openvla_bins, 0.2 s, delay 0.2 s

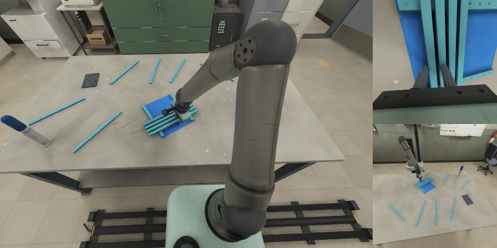R -42 -34 805, -16 35 92, -53 -82 22, 30. Base. Camera 671, 0 -57 -82

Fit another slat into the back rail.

128 125 124 128 128 128 70 128 128 128
